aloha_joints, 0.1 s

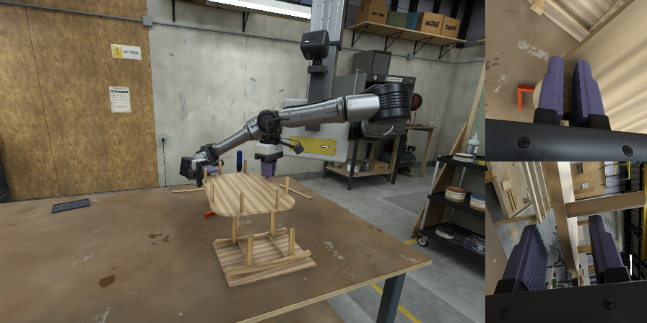R joints 21 56 -25 105 141 -40 12, 520 -259 259, 41 91 1, 0 -1 100, 40. L joints 106 5 -102 97 105 -78 -18, 445 -79 287, -1 0 -100, 97 -26 -1, 10. Torso joints 325. Base. Camera 1159 167 519, -87 -42 -25, -44 90 3
[1.847, 0.094, -1.782, 1.684, 1.835, -1.365, -0.308, 0.10, 0.371, 0.977, -0.434, 1.828, 2.457, -0.699, 0.207, 0.43, 0.325, 0.000, 0.000, 0.000]

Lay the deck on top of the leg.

[1.851, 0.096, -1.783, 1.691, 1.826, -1.360, -0.302, 0.00, 0.376, 0.974, -0.437, 1.824, 2.455, -0.700, 0.208, 0.00, 0.325, 0.000, 0.000, 0.000]
